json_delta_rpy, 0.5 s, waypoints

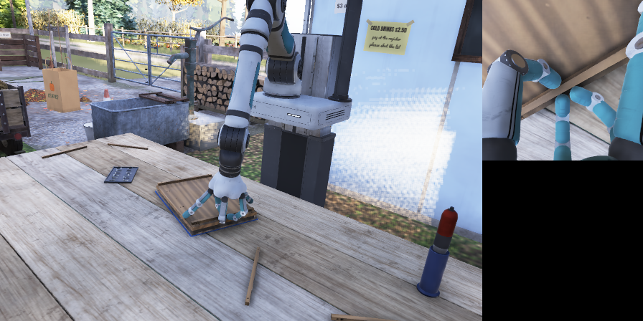R 522 154 786, -4 -13 -99, 33 94 -13, 18, tips 0 -17 133, 109 -35 133, 10 13 133, -10 14 133, -106 -34 135. Base. Camera 1182 763 1293, -72 -61 -34, -66 75 5

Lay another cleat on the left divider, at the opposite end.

{"arm": {"position": {"x": 1.6, "y": 3.1, "z": 0.0}, "rotation": {"roll": 1.9, "pitch": -0.8, "yaw": 0.5}, "thumb": {"thumb_x": 0.0, "thumb_y": 0.6, "thumb_z": 0.0}, "index": {"index_x": 4.0, "index_y": -1.0, "index_z": -4.0}, "middle": {"middle_x": 0.2, "middle_y": 0.4, "middle_z": 0.2}, "ring": {"ring_x": -0.1, "ring_y": 0.4, "ring_z": 0.1}, "little": {"little_x": -6.3, "little_y": -1.9, "little_z": -5.5}}}
